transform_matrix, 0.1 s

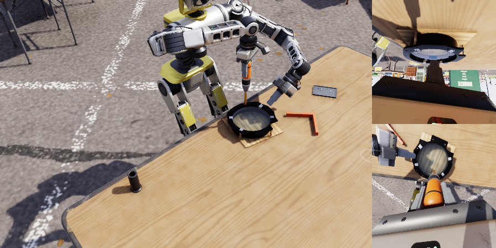R 407 -30 299, 0 0 -100, 35 -94 0, 36. L 459 78 98, -14 -74 -66, 94 -32 16, 0. Base. Camera 1278 -940 1188, -61 40 -68, 61 79 -8
right matrix: 0.936 0.352 0.002 0.407 0.352 -0.936 -0.002 -0.030 0.001 0.002 -1.000 0.299; gripper: 0.036
left matrix: 0.324 0.935 -0.142 0.459 0.592 -0.318 -0.741 0.078 -0.738 0.156 -0.656 0.098; gripper: 0.000
base: 0.000 0.000 0.000

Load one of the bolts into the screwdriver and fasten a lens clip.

right matrix: 0.979 0.205 0.000 0.408 0.205 -0.979 -0.002 -0.007 0.000 0.003 -1.000 0.296; gripper: 0.026
left matrix: 0.202 0.968 -0.152 0.464 0.543 -0.240 -0.805 0.079 -0.815 0.081 -0.573 0.096
